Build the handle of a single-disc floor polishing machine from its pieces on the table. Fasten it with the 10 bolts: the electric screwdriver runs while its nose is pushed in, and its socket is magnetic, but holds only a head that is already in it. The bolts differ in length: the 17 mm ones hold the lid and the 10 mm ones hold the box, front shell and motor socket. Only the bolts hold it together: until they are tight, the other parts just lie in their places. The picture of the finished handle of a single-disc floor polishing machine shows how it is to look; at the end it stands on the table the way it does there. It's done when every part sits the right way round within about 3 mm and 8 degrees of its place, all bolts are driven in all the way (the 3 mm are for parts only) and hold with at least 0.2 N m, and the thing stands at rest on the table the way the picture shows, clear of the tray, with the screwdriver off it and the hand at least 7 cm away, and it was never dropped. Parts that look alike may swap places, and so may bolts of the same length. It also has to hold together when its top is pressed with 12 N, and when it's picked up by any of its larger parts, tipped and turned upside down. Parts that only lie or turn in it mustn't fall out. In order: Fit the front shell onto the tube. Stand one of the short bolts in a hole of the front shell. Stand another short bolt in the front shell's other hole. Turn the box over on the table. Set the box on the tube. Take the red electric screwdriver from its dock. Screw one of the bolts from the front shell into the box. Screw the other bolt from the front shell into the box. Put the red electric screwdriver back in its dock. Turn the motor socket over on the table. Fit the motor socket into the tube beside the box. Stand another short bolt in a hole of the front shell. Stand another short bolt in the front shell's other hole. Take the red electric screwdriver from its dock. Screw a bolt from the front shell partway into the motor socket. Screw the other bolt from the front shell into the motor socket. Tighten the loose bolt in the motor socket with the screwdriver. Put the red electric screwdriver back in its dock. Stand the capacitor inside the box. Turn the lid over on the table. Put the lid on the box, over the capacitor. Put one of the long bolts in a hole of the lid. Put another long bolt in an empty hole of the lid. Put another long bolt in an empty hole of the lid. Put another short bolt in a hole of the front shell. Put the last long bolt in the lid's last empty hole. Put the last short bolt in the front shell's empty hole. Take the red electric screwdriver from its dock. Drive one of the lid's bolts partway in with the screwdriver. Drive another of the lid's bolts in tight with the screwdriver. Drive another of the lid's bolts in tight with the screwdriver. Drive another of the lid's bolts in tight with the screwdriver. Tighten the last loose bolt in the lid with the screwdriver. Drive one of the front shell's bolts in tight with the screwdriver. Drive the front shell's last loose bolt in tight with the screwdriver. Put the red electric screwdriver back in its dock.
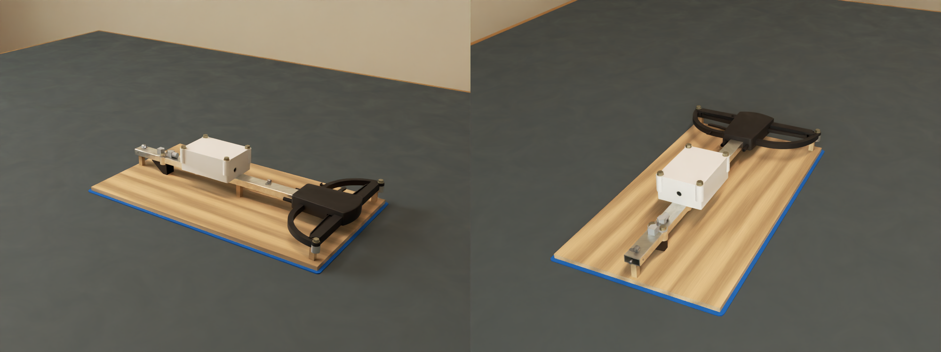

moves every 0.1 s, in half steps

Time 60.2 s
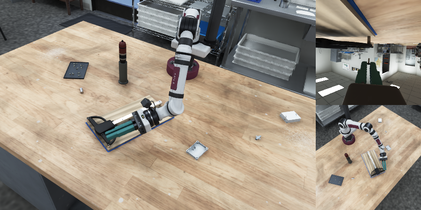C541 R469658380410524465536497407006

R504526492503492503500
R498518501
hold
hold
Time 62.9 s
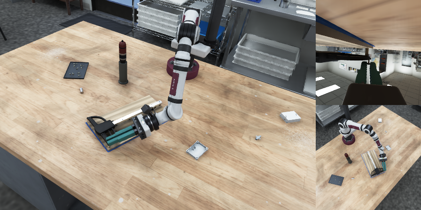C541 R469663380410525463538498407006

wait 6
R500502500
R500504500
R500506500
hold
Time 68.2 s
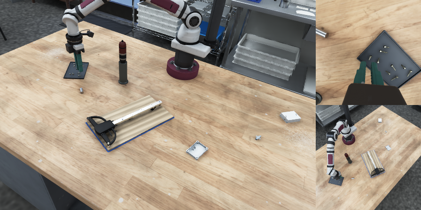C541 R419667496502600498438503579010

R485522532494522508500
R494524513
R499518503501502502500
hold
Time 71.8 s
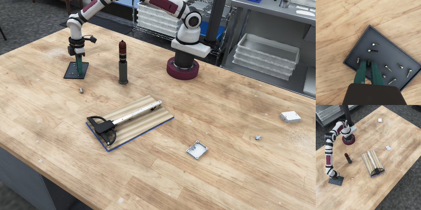C541 R417675500498600496446502584010

hold
R500504500500500500497
hold
hold
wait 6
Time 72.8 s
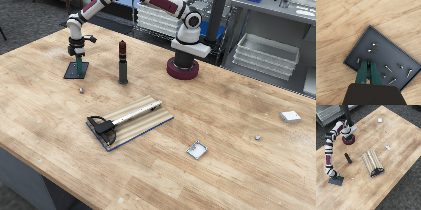C541 R417675500498600496445503584006

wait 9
R500498500
R502486499
R505472490496508501500
R511464469489520497500
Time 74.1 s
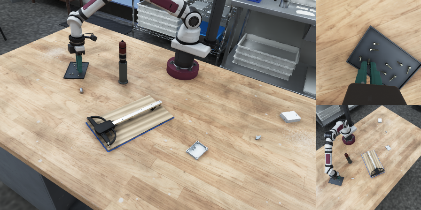C541 R418671498497600494449504586006

R520468443478536490500
R528476417469550481500
R533484399464560472500
R535488392461562464500
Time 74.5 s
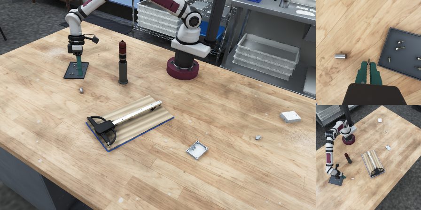C541 R425667480506596472486528595006

R535490392460560460500
R534490390461560456500
R534488390463558451500
R537488394464554446500
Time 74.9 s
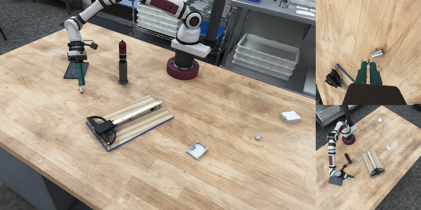C541 R433664457517581444537547580006

R537486394463550443500
R535488392464546440500
R533488393467544437500
R535486392469540434500
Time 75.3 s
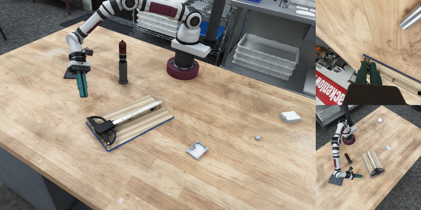C541 R440661434525557421578536551006

R534484397469534434500
R532486404472528438500
R525492421477522447500
R518504439481516460500
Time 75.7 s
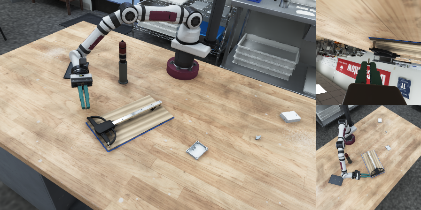C541 R446658416528531409595507531006

R511516463488510475500
R505522484494504487500
R503518495
hold
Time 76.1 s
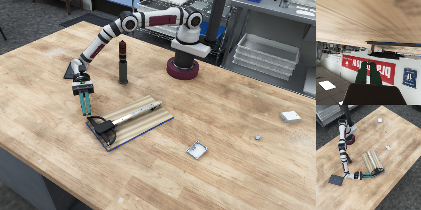C541 R447661412528525407596500528006

R500502500500502500500
hold
hold
hold
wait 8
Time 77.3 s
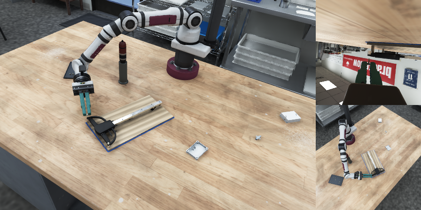C541 R447661412527525407596500528006

R499502498
hold
hold
R502502499
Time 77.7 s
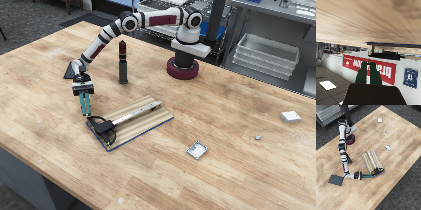C541 R447662412527525407596500528006

R502504499
R500506500
R500504500
R500504500
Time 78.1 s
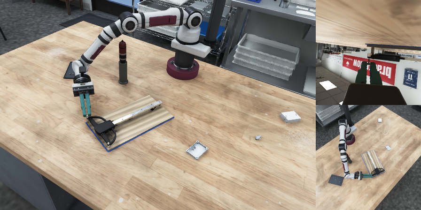C541 R447663412527525407596500528006

R502506499
hold
hold
hold
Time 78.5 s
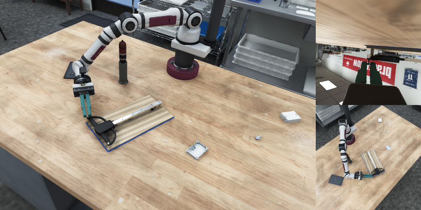C541 R447663412527525407596500528006

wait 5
R500502500
R500504500
R500504500
hold
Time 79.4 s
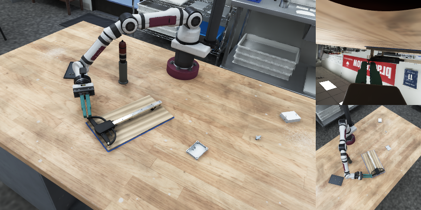C541 R447664412527525407596500528006

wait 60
R500502500500500500509
hold
R500500500
hold
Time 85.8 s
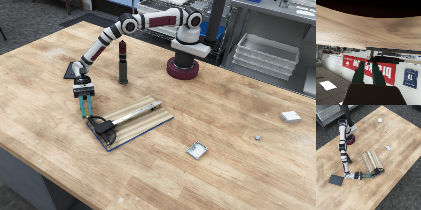C541 R447664412527525407596500528015

hold
R500498500
R500494500
R500490500
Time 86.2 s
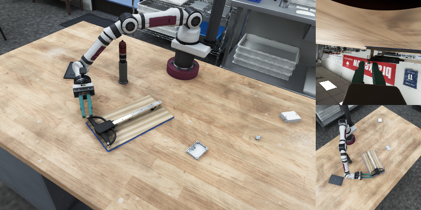C541 R447664412527525407596500528015

R500486500
R500484500
R502480499
R502476499
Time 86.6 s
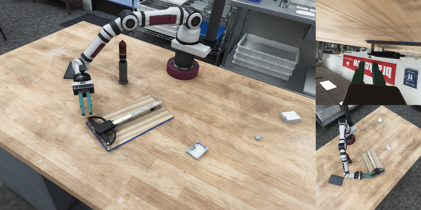C541 R447660412527525407596500527015

R506472500499498503500
R528472502499490511500
R555474501502480518500
R583480503500468527500
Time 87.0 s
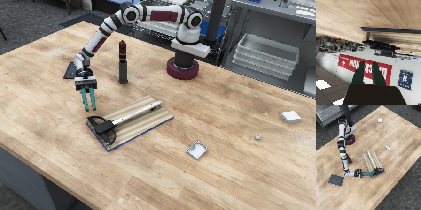C541 R453655412530527409594507533015

R602486505497458537500
R615490505494452540500
R619490506490448541540
R621488505486444542540
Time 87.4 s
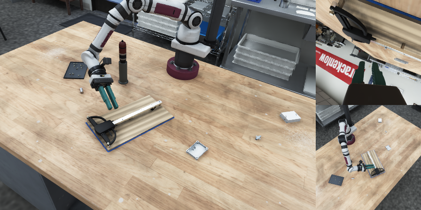C541 R476653414548535420574533559015

R619488504484440543540
R617488505480438542540
R613488506477434539540
R615488505472430538535
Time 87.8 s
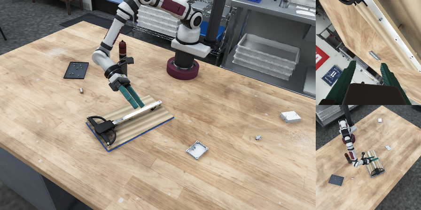C541 R500651415566543439530559575059

R615488505468428538500
R613490506465426536500
R613490506463424535500
R610488503460422532500
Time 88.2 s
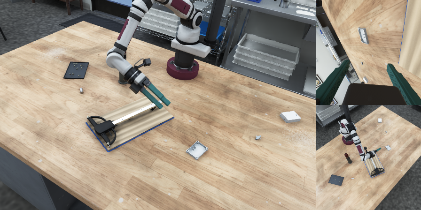C541 R523649417578552466475577559080

R606486502459420528500
R602488503457420524500
R601490506458420520500
R599490506457420518500
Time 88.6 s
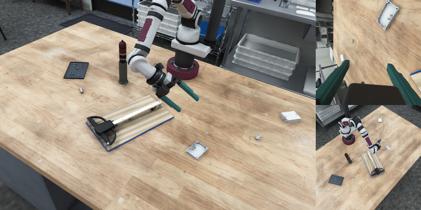C541 R543647417579561494440579509080

R598490504455420517500
R598492504454420513500
R600492504455418510500
R598492504456418508500
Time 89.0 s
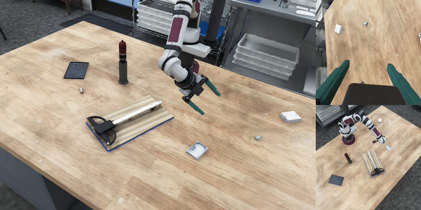C541 R563646417569571517444566449080

R596490505458418505500
R595490503457420503500
R597492500456420501500
R597494500458418499500
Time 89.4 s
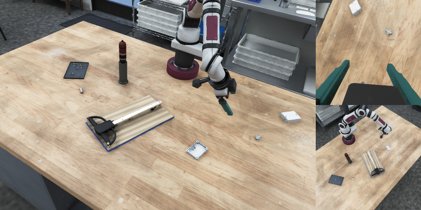C541 R583644416552581529486542410080

R595492501457418497500
R589490503461422496500
R583490505465430496500
R571492505470440497500
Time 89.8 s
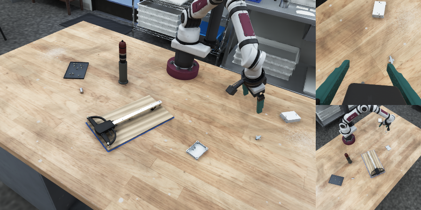C541 R602642416535588531539516409080

R558494504475452495500
R540496502484466495500
R525498500491478497500
R513498500496490499500
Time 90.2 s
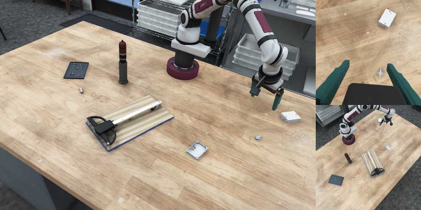C541 R612641417529592528563504422080

R504500499497498499500
R502500499
hold
hold
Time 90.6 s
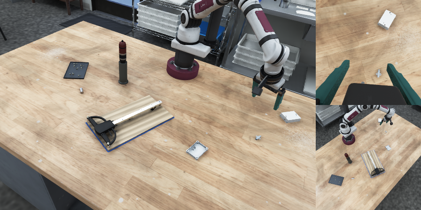C541 R613640417529592527563503423080

hold
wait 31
R500492500500502500500
R502482499499504498500
R509482503506520498500
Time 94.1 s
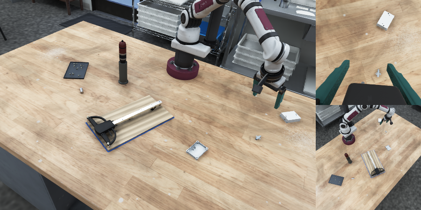C541 R613638417531591526561502421080

R520490508516542499500
R529502512529562499500
R535512512540574500500
R540518514549580501500
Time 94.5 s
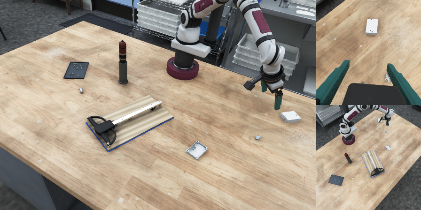C541 R619640420543585529519523405080

R541520516552580504500
R540520514554578506500
R538520513556576505500
R538518513559576506500
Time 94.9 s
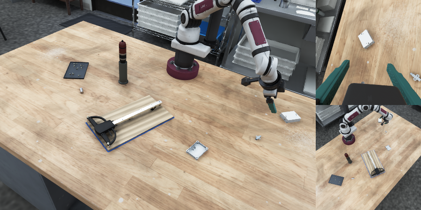C541 R626644424558575533467558426080

R538520515559574508500
R538520515561572508500
R537520516564570509500
R538520513566568510500
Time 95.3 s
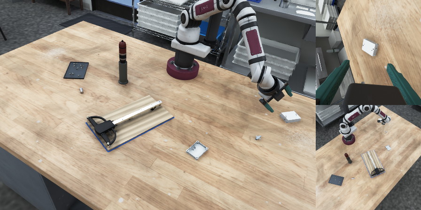C541 R635648429570565531437576484080

R538520513566566510500
R538522513569564512500
R538520513571564511500
R538520515571562513500
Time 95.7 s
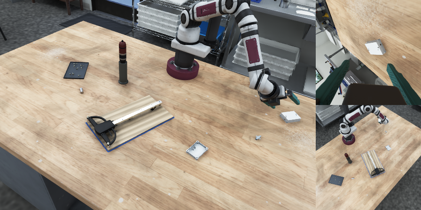C541 R643652432578557527439561551080

R539520517571562513500
R537522516569558512500
R535524516566554510500
R529524512558546511500
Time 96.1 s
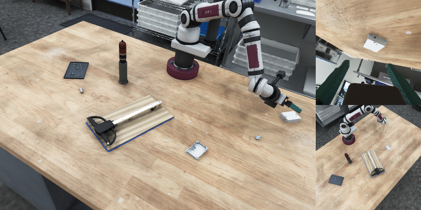C541 R652655436583552520465519592080

R524528509547536510500
R516528505529522505500
R508526504513510502500
R501518502
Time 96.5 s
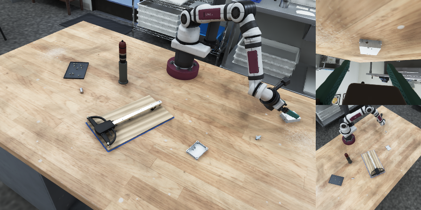C541 R655661436584552519478500598080

hold
hold
hold
R500500500501500502500
hold
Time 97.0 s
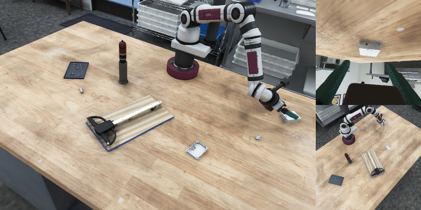C541 R655661436583552519478500598080

hold
hold
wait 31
R500500500500500500492
R500504500
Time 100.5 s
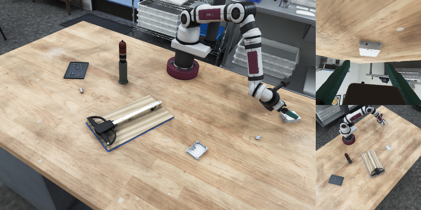C541 R655661436583552519478500598072

R502508499
R502516499500500500494
R500522500
R498528501
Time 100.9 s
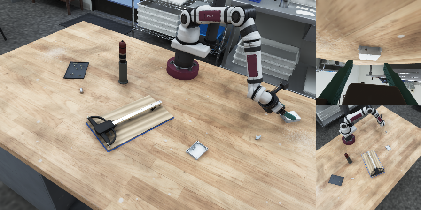C541 R655665436583552519478500598066

R498530501500502500500
R500528500
R502522499
R502516499
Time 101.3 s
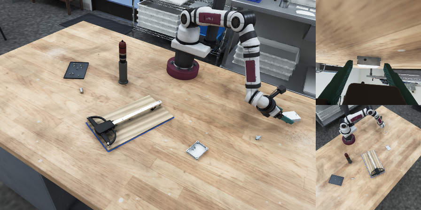C541 R655670436583552518479500598066

R500512500
R500508500
R500506500
hold
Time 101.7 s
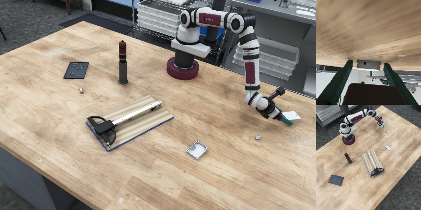C541 R655672436583552518479500598066

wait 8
R500500500500500500497
R500500500500500500508
hold
hold
R500500500500500500497
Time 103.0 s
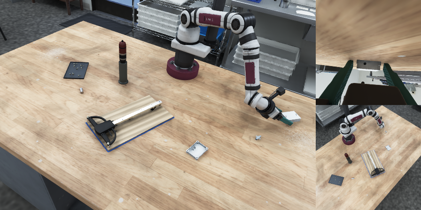C541 R655672436583552518479500598064

hold
hold
R500500500500500500497
hold
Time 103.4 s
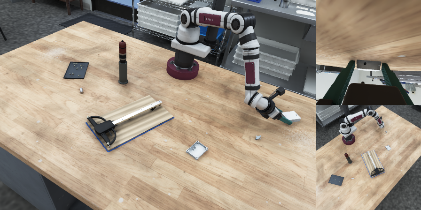C541 R655672436583552518479500598057

R500500500500500500497
hold
R500500500500500500497
hold
